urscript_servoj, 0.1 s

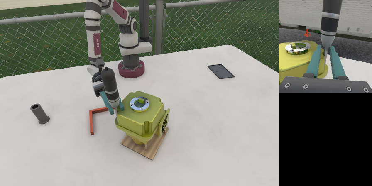R joints 34 45 120 103 92 -16, 515 -133 206, 97 23 -4, 23 -97 -1, 22. Camera 866 -125 561, -74 15 -65, 22 97 -4
servoj([0.5928, 0.7940, 2.0868, 1.7946, 1.6141, -0.2796])
rq_move(183)

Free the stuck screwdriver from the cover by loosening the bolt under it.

servoj([0.6589, 0.8344, 1.9532, 1.5548, 1.6193, -0.1642])
